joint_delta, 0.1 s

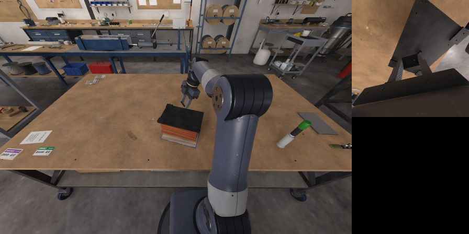R joints -5 33 63 14 83 -113, 564 101 263, -1 25 -97, -89 -43 -11, 42. Torso joints 430. Base. Head 0 45. Camera 22 154 698, 70 0 -71, 0 -100 0

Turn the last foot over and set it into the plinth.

R482449564378421486490
